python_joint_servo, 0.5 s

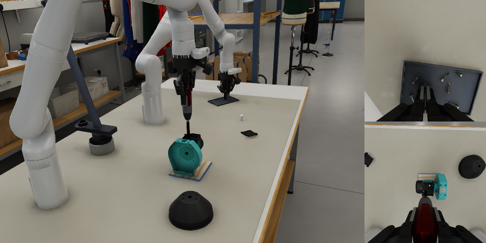R joints 34 27 -18 82 8 73 -52, 391 14 264, 0 0 -100, 2 -100 0, 30. L joints -68 44 -15 102 17 36 71, 303 728 28, 0 0 -100, -46 -89 0, 2. Camera 821 -890 605, -41 82 -39, 90 42 -6
right.servo_j([0.597, 0.463, -0.320, 1.426, 0.146, 1.282, -0.906])
right.gripper.move(0.030)
left.servo_j([-1.195, 0.772, -0.259, 1.775, 0.304, 0.634, 1.237])
left.gripper.move(0.002)

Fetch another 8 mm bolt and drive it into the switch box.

right.servo_j([0.597, 0.466, -0.319, 1.440, 0.148, 1.265, -0.908])
right.gripper.move(0.000)
left.servo_j([-1.206, 0.727, -0.277, 1.762, 0.288, 0.693, 1.251])
left.gripper.move(0.000)
